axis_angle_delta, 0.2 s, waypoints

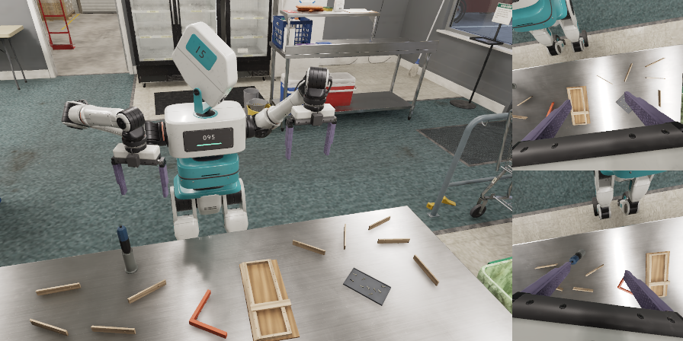R 427 -248 355, 0 0 -100, 30 95 0, 128. L 459 298 458, 0 0 -100, 0 100 0, 128. Base. Camera 1377 -125 1035, -81 22 -55, 24 97 3

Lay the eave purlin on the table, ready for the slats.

right position: 0.3 -2.5 -4.1; rotation: 0.00 0.00 -1.00 5.5
left position: 0.0 0.0 0.0; rotation: 0.91 -0.33 -0.27 0.1
